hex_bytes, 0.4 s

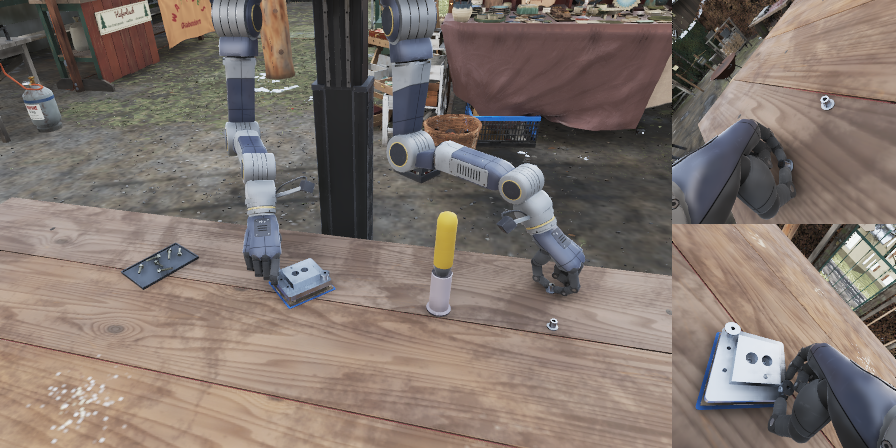R -156 640 802, 1 100 0, 9 0 -100, 16, tips 18 25 106, 17 69 108, 7 44 74, -10 40 66, -21 39 59. L 427 662 756, 0 100 0, -71 0 71, 1, tips 17 -34 106, 19 -56 108, 6 -44 64, -10 -42 57, -21 -41 52. Base. Camera 662, -2 54 84, 100 4 0

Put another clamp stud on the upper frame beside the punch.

7FA7F072E800800800D3E8008008008097FD7F280080080080080080080080080081C84A6997CC822800FFF800800800800800800800800800800800800800800800800800800
